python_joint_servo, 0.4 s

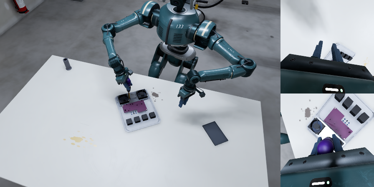R joints 81 29 -86 80 -77 75 120, 511 -54 147, -12 39 -91, 95 31 1, 32. L joints 84 70 -90 118 -105 77 125, 439 304 153, 23 -1 -97, 94 -25 22, 30. Torso joints 377. Base. Camera 1160 492 1136, -51 -36 -78, -58 82 0
right.servo_j([1.422, 0.501, -1.507, 1.397, -1.339, 1.303, 2.094])
right.gripper.move(0.032)
left.servo_j([1.470, 1.221, -1.568, 2.066, -1.824, 1.349, 2.188])
left.gripper.move(0.030)
torso.move(0.377)
base.move(0.000, 0.000, 0.000)

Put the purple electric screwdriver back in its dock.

right.servo_j([1.510, 0.574, -1.484, 1.454, -1.311, 1.380, 2.206])
right.gripper.move(0.000)
torso.move(0.386)
